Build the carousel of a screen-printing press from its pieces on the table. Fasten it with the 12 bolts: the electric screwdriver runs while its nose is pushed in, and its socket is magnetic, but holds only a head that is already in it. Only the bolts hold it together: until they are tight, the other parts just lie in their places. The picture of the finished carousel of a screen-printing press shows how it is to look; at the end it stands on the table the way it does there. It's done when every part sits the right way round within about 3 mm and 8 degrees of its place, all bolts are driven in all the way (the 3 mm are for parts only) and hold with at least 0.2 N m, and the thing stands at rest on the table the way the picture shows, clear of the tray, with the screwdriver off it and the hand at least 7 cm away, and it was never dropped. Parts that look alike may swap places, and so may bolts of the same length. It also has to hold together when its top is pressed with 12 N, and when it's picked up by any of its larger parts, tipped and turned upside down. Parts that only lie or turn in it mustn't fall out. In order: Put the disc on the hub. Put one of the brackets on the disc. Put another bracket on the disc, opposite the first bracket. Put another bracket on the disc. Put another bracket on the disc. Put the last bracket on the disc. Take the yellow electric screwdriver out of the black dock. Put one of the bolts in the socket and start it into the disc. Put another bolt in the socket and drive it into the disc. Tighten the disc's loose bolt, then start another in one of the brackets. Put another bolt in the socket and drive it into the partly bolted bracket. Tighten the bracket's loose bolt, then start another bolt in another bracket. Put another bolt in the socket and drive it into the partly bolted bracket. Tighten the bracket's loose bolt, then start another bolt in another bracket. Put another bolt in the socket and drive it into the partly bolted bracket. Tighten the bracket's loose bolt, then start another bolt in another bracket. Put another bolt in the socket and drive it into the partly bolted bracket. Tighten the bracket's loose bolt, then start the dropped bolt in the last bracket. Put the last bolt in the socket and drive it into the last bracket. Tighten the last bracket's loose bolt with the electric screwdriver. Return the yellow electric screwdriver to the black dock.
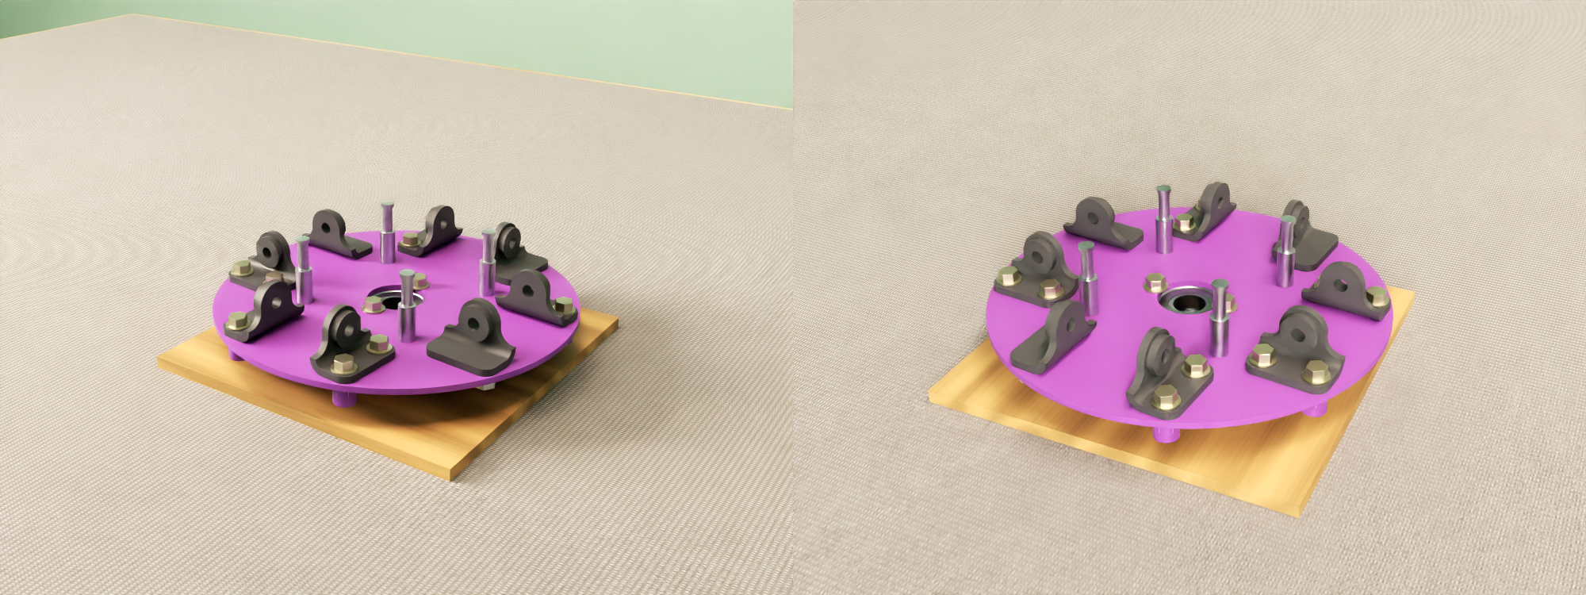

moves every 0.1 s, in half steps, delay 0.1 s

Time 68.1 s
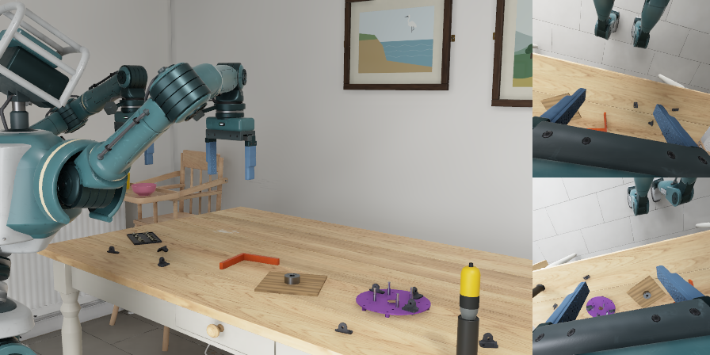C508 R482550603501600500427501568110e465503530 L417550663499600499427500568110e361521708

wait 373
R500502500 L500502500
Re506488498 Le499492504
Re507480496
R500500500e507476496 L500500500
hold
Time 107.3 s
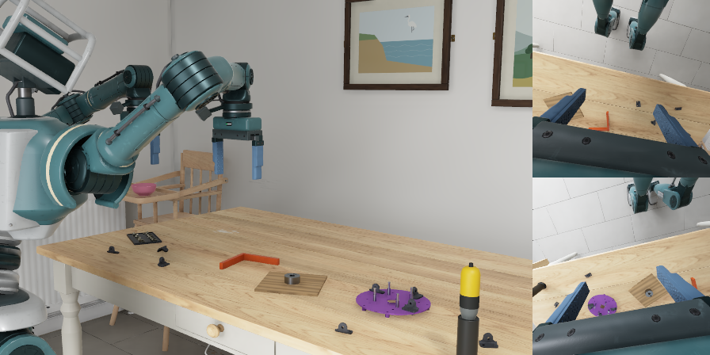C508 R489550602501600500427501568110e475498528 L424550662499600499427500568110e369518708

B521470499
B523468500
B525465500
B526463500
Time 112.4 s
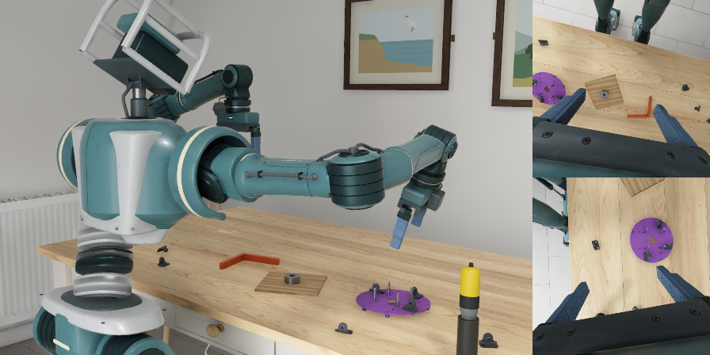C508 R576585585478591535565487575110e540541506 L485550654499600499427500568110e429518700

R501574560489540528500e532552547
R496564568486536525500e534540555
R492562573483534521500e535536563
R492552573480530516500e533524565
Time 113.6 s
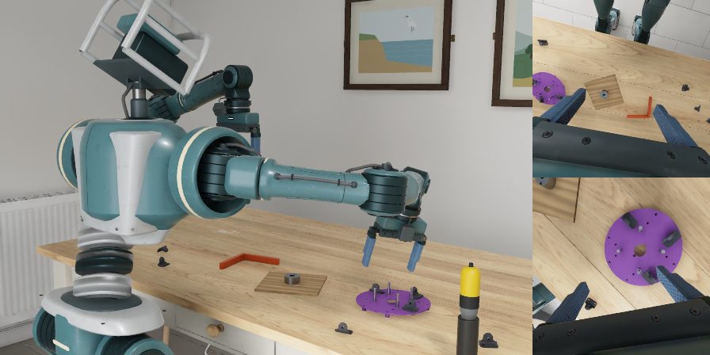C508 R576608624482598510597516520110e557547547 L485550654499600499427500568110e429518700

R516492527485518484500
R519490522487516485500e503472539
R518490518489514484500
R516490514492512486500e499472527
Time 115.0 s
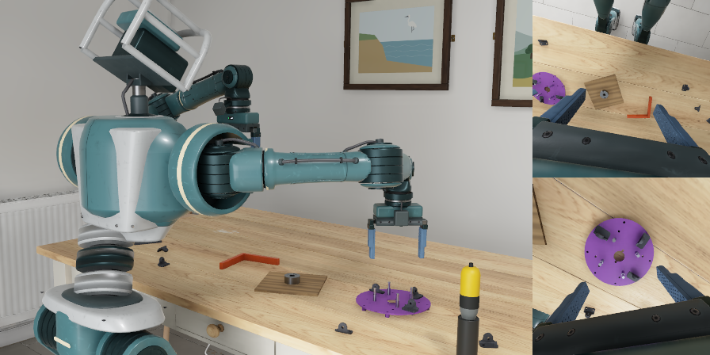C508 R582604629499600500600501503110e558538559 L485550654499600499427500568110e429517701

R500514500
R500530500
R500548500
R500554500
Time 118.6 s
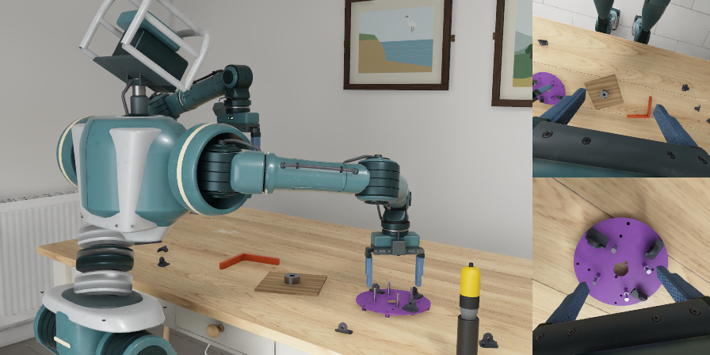C508 R581624631499600500600501503110e557547563 L485550654499600499427500568110e429517701

R500528500
R500526500
R500518500
R500508500
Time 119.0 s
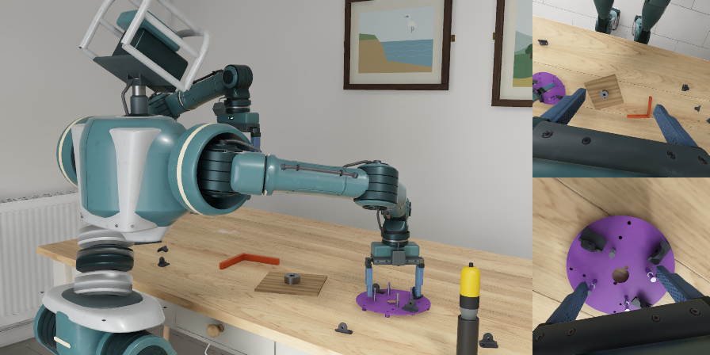C508 R581630631499600500600501503110e557550564 L485550654499600499427500568110e429517701

hold
R500500500502500499480
hold
hold
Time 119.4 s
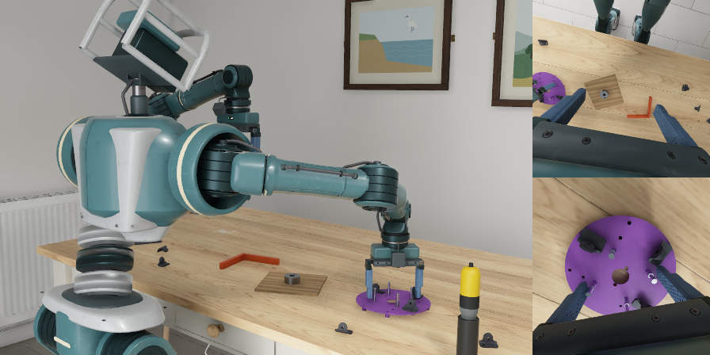C508 R581630631499600500600501503099e557550564 L485550654499600499427500568110e429517701

hold
R502500499
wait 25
R502498499 L499502502500500500460
R502484499 L489508512500494500460e479492506
R502466499 L476518524500488500460e456484513
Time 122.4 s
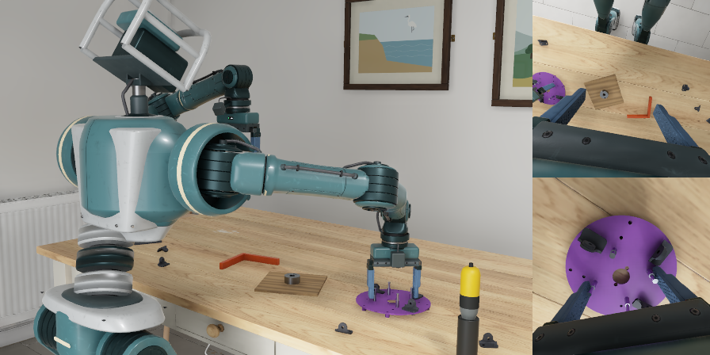C508 R581630631499600500600501503099e557550563 L484550654499600499427500568104e427517701

R499446502 L457526539500480500460e429480520
R493432504500500500500 L442536552500472500460
R486434508 L434544560500466500460e408518528
R476444517500496500500 L431550565500466500460
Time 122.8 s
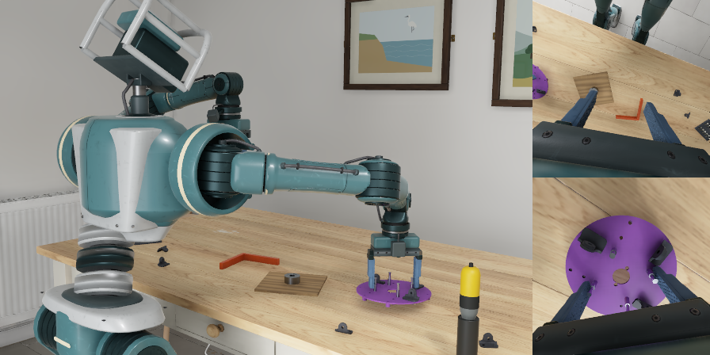C508 R580618631499600500600501503099e558545561 L473558665499600499414500552064e411517706

R453464532500490500500 L429546564500466500460
R434480544500486500500e498488530 L426544561500466500500
R424492553500484500500 L426544563500466500500e399534504
R423496557501484502500 L429546564500466500500
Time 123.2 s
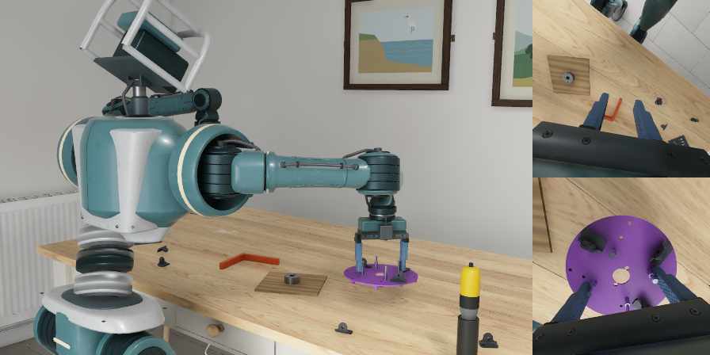C508 R570614638500600500599500510099e557542567 L460567677500600499405500532032e389525709

R420496560502484501500 L431548564501466502500
R417500557500484500500 L432550561501466502500
R417496557500484500500 L434546559502466499500
R415494558500484500500 L430544560502466499500
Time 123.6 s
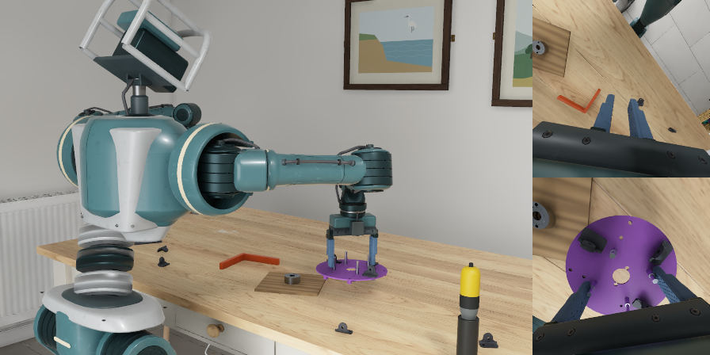C508 R553615651499600500598501522099e554543579 L446577691500600498400500507024e369532706

R415494560502484499500 L431544564500466500500
R414494562502484501500 L433546565500466500500
R416492562501484502500 L433548565501466502500
R417490559500484500500 L429548564501464502500
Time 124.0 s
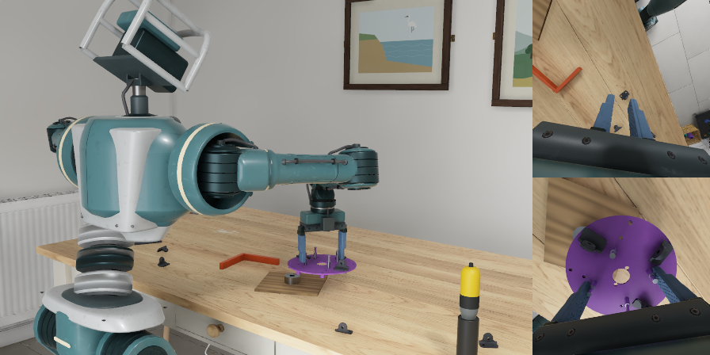C508 R535615664499600501594501534099e548544593 L431587705500600498402500481024e354538698

R425494551502486499500 L431544564502466499500
R435502543502488499500 L431544564502466499500
R462518527500492500500 L428546562500466500500
R485528515 L427550558500466500500
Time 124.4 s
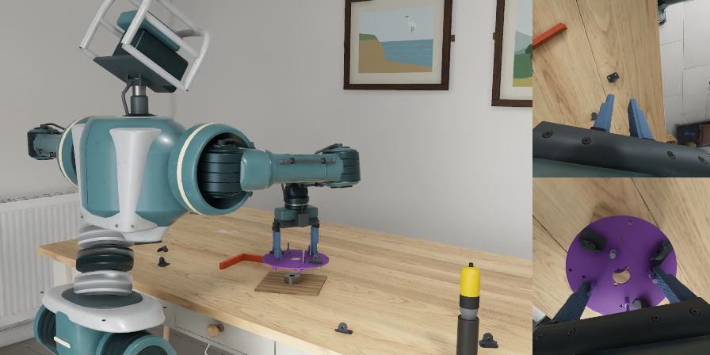C508 R519616675499600500590501543099e541546604 L415598720500600498411500454024e344540691

R499530504 L428550560502466501500
R502522501 L431550564502466501500
R502510499 L431548565500466500500
L429546564500466500500
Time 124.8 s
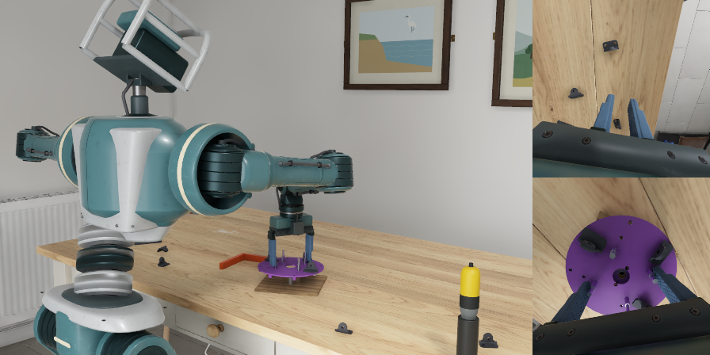C508 R519622675499600500590501543099e540549604 L399609734500600498426499433024e341541688

L431546564502466499500
L437546564502466499500
L439546563500468500500
L442542560500470500500
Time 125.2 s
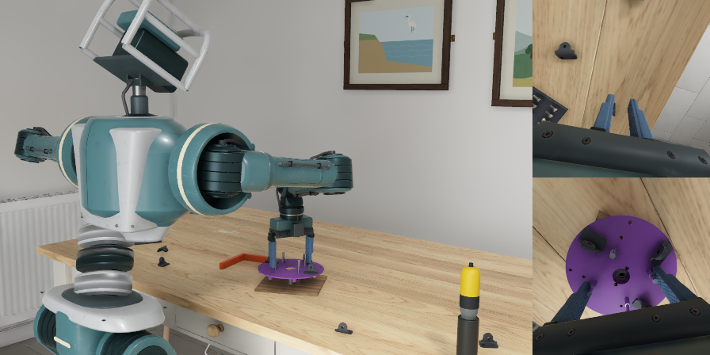C508 R519622676499600500590501543099e540549604 L385619748501600498444499417024e343541689

L457532546502476501500
L477520527502486501500
L491508511502494499500
hold
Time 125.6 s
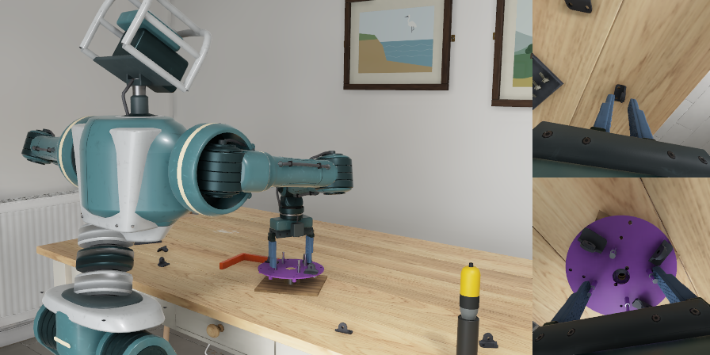C508 R519622676499600500590501543099e540549604 L379624755501600499455499411024e346542692

hold
hold
hold
L500500500
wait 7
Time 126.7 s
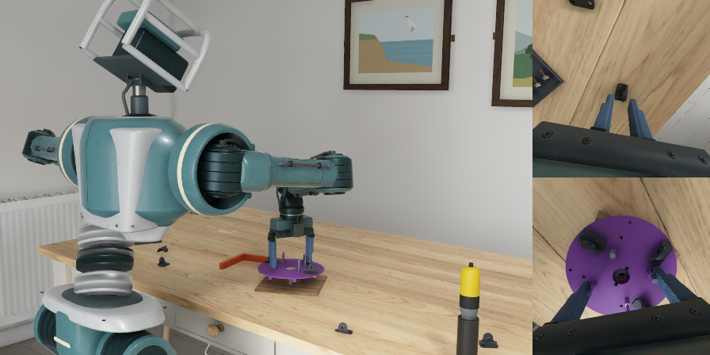C508 R519622676499600500590501543099e540549604 L379624755501600499455500411024e345542692

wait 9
R501498498
R505502495
R504504493
R502502491
R502502493
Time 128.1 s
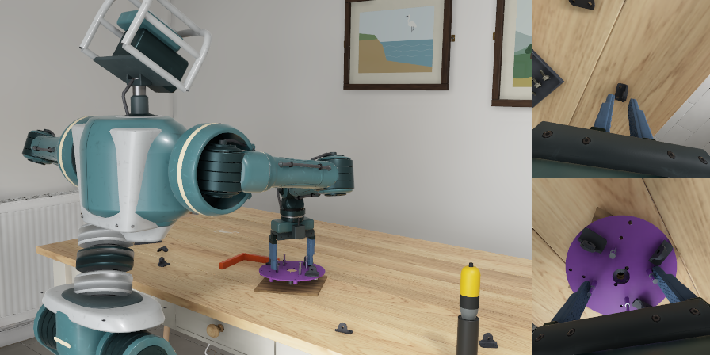C508 R520624674499600500590501543099e541550603 L379624755501600499455500411024e345542692

R503502495
R501502496
R499502498
R500500500
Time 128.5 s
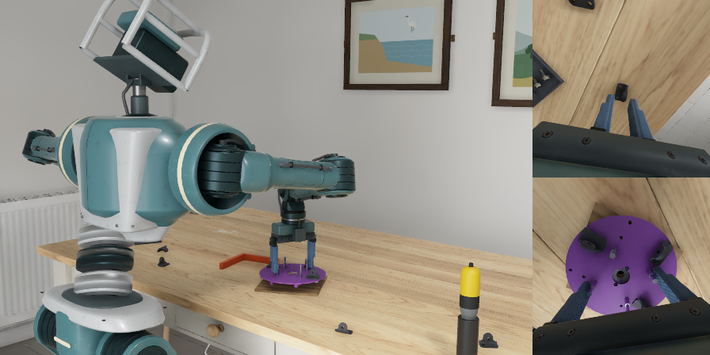C508 R520625673499600500590501543099e541550603 L379624755501600499455500411024e345542692

R500498500
R498498499
R499498498
R499496498
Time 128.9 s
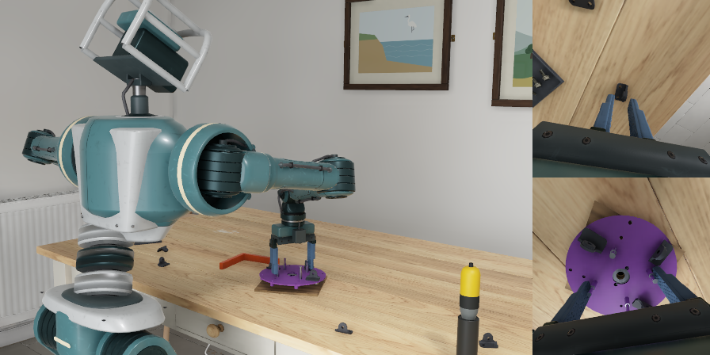C508 R520626673499600500590501543099e541551603 L379624755501600499455500411024e345542692

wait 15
R498496501
R498498501
hold
hold
hold
hold
hold
hold
hold
hold
hold
hold
hold
hold
hold
R498496501
R496494501
hold
hold
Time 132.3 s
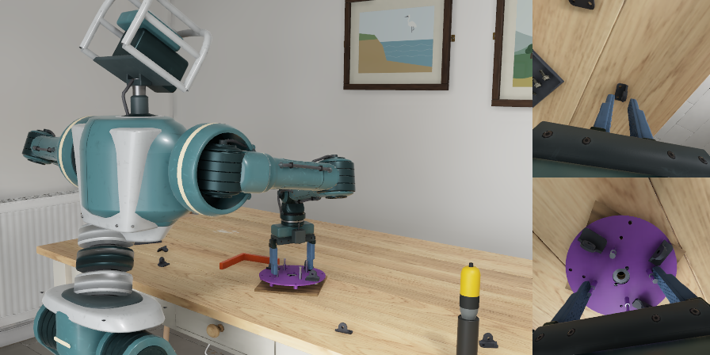C508 R520626673499600500590501543099e541551603 L379624755501600499455500411024e345542692

hold
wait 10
R500498500500500500514
R502500499500500500500
hold
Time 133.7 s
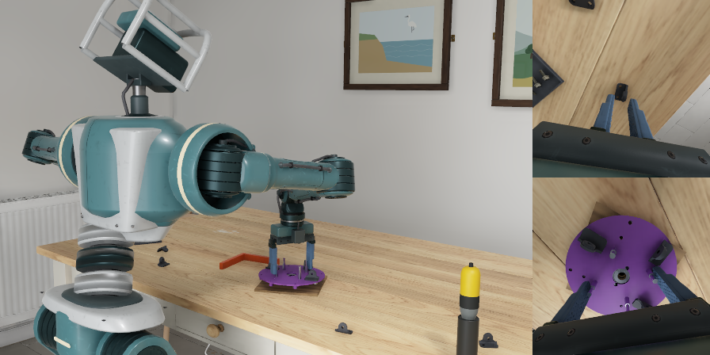C508 R520626674499600501590501543107e541551603 L379624755501600499455500411024e345542692

hold
R499502498
hold
hold
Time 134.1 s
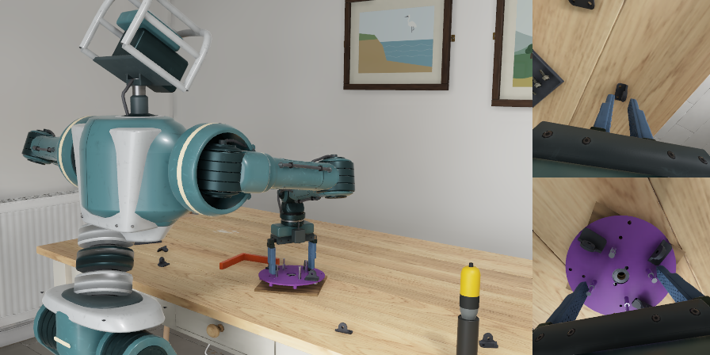C508 R520626673499600500590501543110e541551603 L379624755501600499455500411024e345542692

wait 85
R500500500500500500480
hold
hold
hold
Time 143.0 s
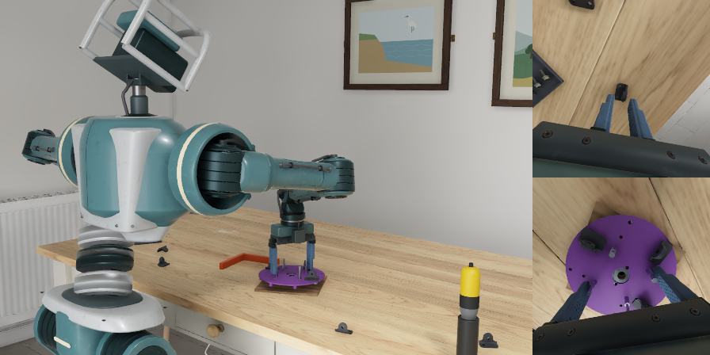C508 R520626673499600500590501543099e541551603 L379624755501600499455500411024e345542692

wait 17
R502498499
hold
hold
hold
hold
hold
hold
hold
hold
hold
hold
hold
hold
hold
hold
hold
hold
R504498499
hold
hold
hold
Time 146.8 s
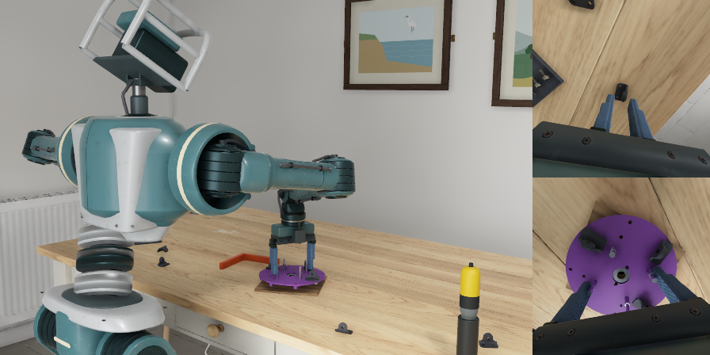C508 R520626673499600501590501543099e541551603 L379624755501600499455500411024e345542692

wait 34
R500498500500500500514
hold
hold
hold
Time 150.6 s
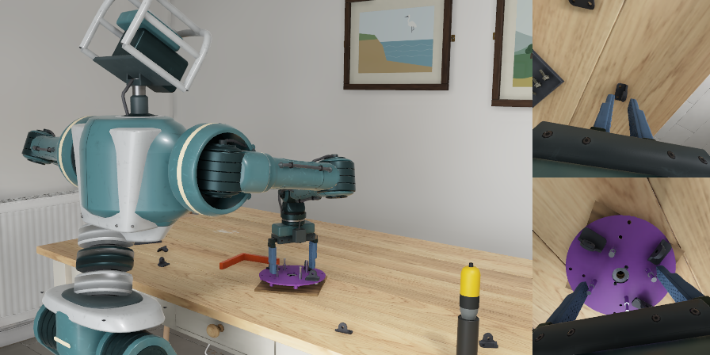C508 R520626673499600501590501543110e541551603 L379624755501600499455500411024e345542692

hold
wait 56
R500492500
R500478500
R500466500
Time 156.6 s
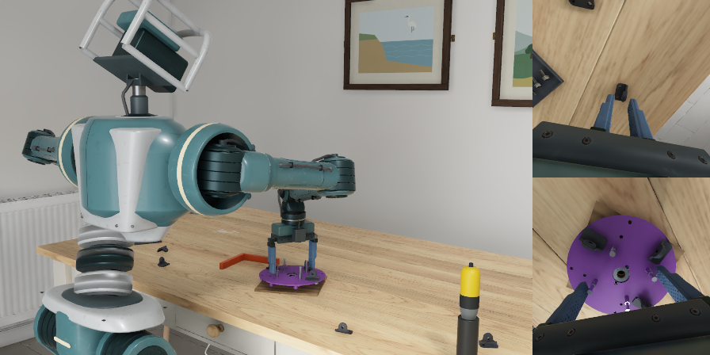C508 R520624673499600501590501543110e542550603 L379624755501600499455500411024e345542692

R500462500
R500454500
R503450497500502500460
R523460479500512500460e520470476
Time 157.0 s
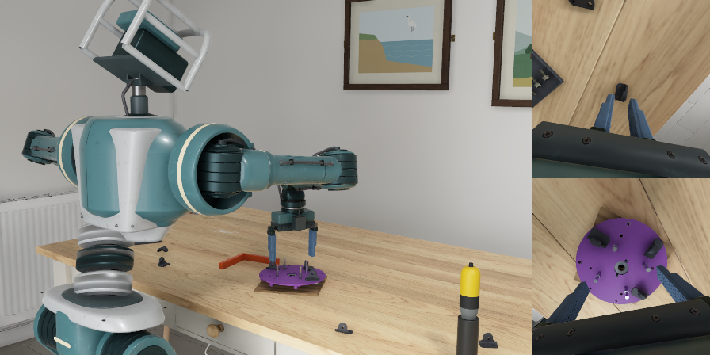C508 R521613673499600501591501542103e543545602 L379624755501600499455500411024e345542692

R547480453500526500460 Le502498501
R562498439500538500460
R567508435500542500460
R569514430498544501460
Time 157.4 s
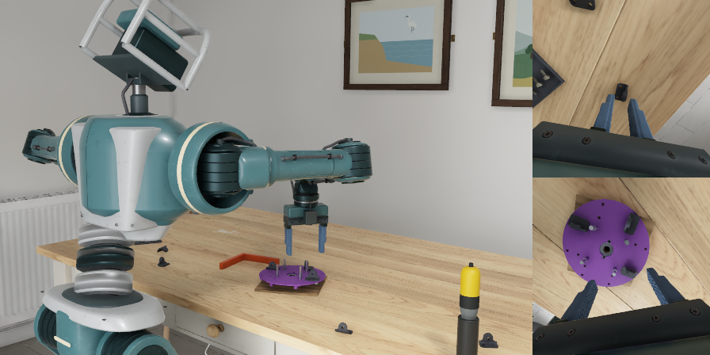C508 R534613660499600501599501516067e550541589 L379624755501600499455500411024e346542692

R569510428498544501460
R570512424498544501461
R570516424500544500500
R572516423500544500500
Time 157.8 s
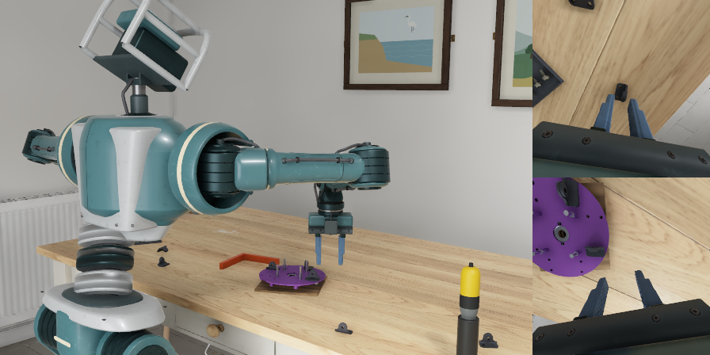C508 R549615644499600501598501482031e556542572 L379624755501600499455500411024e346542692

R574514423498544501500
R574510425498544501500
R575508427500544500500
R573508429500544500500
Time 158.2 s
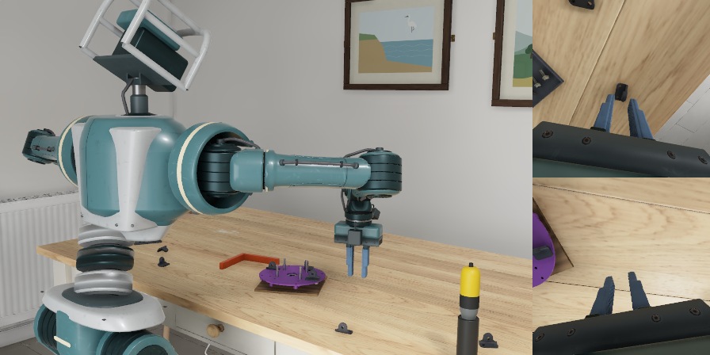C508 R565618627499600501588501452023e558543556 L379624755501600499455500411024e346542692

R571510430500544500500
R571510428498544501500
R571508428498542501500
R570508426500544500500
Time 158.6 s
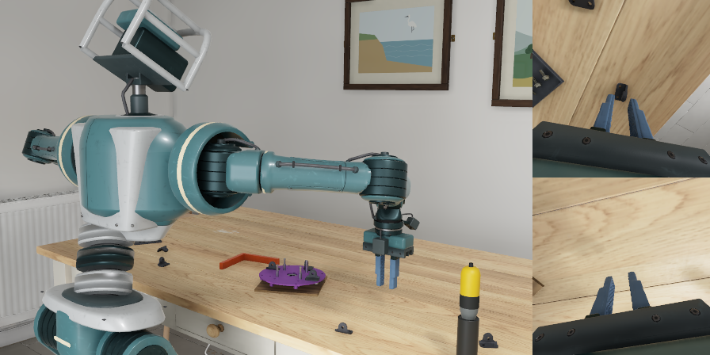C508 R578619614499600501571501429023e557544544 L379624755501600499455500411024e346542692

R568508426499544498500
R570508426499544498500
R571510428500544500500e494496473
R572510425500544500500
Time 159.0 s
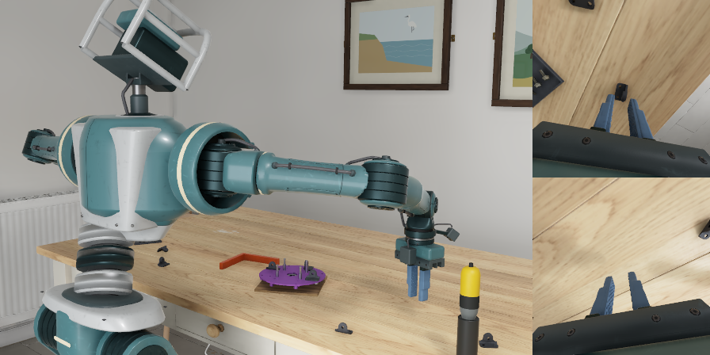C508 R595622596500600501540501408023e556544536 L379624755501600499455500411024e345542692

R574506425500544500500
R570506426498544501500
R570508426498544501500
R564508432499540498500
